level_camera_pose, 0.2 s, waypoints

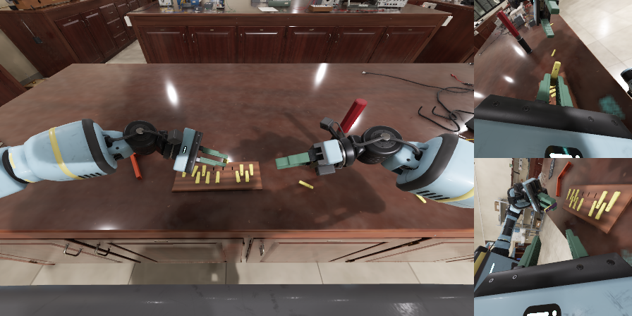R 112 325 253, -95 31 0, 27 82 50, 50. L -42 359 293, 91 41 0, -25 56 -79, 12. Base. Head 0 50. Camera 500, 0 77 64, 100 0 0
R528581313405531500527582550050 L489590323591541500475556421012 B500500500 E500500

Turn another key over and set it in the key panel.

R547586309427568500549553569040 L486598329568573500440556443009 E497499
